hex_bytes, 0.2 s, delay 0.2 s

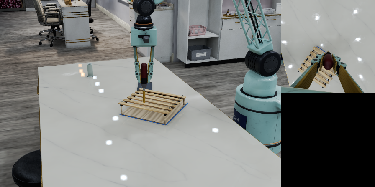R 10 527 1511, 0 100 0, -100 0 0, 32. Base. Camera 786, 0 38 93, 100 1 0

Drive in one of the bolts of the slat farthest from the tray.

800800800800800800EAA7FE931802
